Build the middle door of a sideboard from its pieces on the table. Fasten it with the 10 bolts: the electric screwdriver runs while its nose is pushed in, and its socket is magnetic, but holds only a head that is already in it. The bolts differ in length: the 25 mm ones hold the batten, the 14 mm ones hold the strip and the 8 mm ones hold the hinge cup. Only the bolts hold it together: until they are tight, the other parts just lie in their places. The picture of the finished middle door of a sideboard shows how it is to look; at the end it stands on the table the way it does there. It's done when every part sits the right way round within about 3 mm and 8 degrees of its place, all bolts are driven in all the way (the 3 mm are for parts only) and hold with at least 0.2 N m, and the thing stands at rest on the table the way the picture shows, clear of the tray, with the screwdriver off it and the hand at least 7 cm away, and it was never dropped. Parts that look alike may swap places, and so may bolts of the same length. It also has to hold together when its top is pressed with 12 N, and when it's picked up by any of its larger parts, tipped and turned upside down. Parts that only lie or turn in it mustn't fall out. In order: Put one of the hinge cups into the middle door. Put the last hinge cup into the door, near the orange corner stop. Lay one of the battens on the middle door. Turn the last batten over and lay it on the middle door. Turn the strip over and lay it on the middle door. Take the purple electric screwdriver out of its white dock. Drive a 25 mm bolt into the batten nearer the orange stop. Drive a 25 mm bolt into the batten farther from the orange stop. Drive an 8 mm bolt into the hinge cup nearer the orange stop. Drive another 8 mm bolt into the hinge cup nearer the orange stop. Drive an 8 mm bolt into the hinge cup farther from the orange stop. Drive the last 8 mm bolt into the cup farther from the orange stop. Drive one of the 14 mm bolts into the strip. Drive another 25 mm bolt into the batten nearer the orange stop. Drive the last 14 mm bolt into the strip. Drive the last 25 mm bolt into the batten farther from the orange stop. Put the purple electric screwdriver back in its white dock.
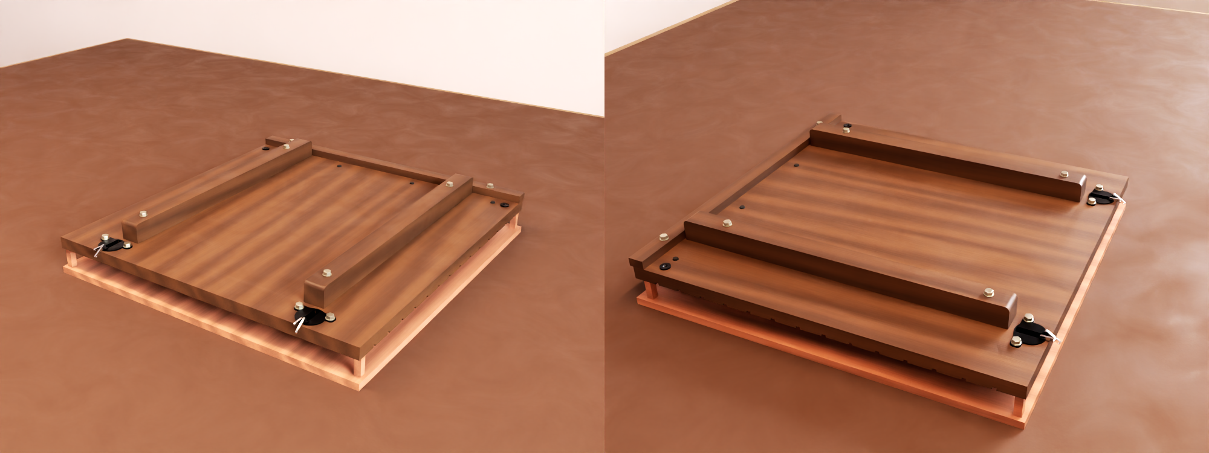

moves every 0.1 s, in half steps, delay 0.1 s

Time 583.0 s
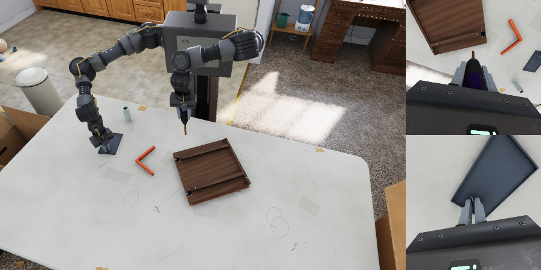C550 R367788472500600500574500567008e350695525 L477717465500600500401500512033e536631474

R500500500
hold
hold
hold
R499500502500500500497
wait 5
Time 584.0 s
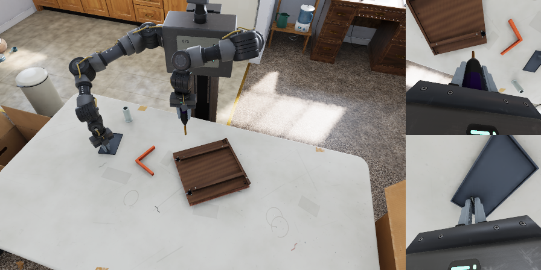C550 R367788472500600500574500568008e350695525 L476717465500600500401500512033e536631474

hold
R502500501
hold
R502500501500500500497
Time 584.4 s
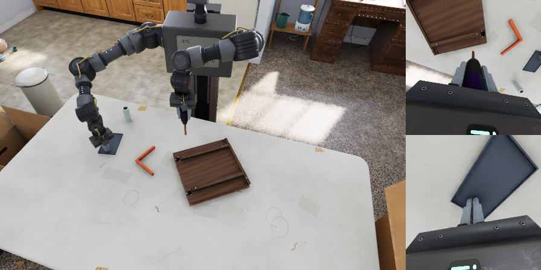C550 R367788472500600500574500568003e350695525 L476717465500600500401500512033e536631474

hold
hold
R500500500500500500506
hold
hold
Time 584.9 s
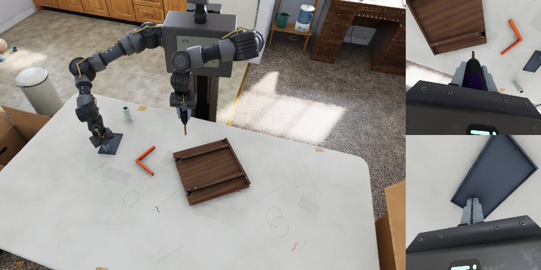C550 R368788472500600500574500568002e350695525 L476717465500600500401500512033e536631474

hold
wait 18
R500494500 L498500499
R500482500 L497502497
R500464500 L495504496
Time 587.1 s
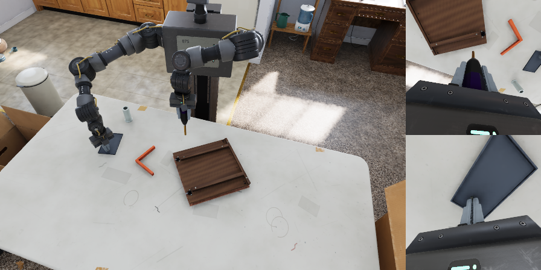C550 R367787472500600500574500568002e350695525 L476718465500600500401500512033e535631474

R500448500e490466502 L495504496
R509436500499492497500e491448500 L495506496
R520430500499480493500e490440502 L496506494
R539440496496462485500e492444503 L495502496
